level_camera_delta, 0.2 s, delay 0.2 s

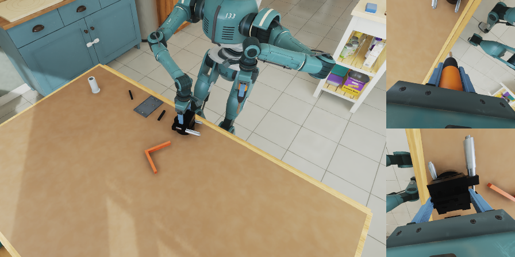R -39 923 846, 0 100 0, -38 0 -93, 82. L 214 726 811, 0 100 0, 30 0 95, 35. Base. Camera 1019, 0 77 64, 100 0 0

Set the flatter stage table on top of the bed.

R501502500500500500514 L500499500500500500490 B500500500
